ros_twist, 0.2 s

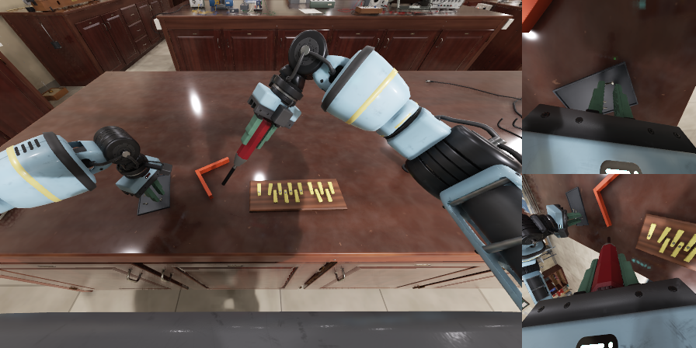R 552 20 221, -22 55 -81, 30 -75 -59, 33. L 519 330 29, 0 0 -100, -95 30 0, 17. Base. Head 0 50. Camera 204 0 508, 64 0 -77, 0 -100 0

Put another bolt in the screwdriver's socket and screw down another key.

right_twist: {linear: {x: 0.000, y: 0.000, z: 0.000}, angular: {x: 0.00, y: 0.00, z: 0.00}}
right_gripper: {position: 0.000}
left_twist: {linear: {x: 0.009, y: 0.000, z: 0.004}, angular: {x: 0.00, y: 0.01, z: -1.35}}
left_gripper: {position: 0.014}
cmd_vel: {linear: {x: 0.000, y: 0.000}, angular: {z: 0.00}}
head: {pan: 0.00, tilt: 0.00}
